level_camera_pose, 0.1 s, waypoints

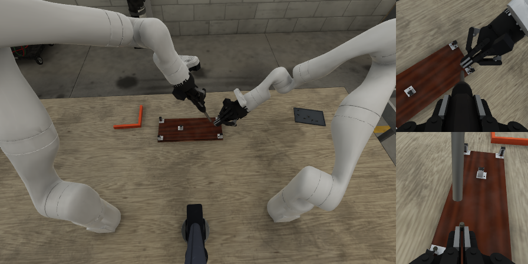R 97 734 536, -74 64 -17, -23 0 97, 2. L -4 564 513, 40 91 9, 81 -31 -51, 28. Camera 813, 0 84 55, 100 0 0
R524684384426564483477500597002 L499641378540591509581469449028

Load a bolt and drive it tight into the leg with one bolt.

R524684384425564483478500598000 L500643379540591509581469449000
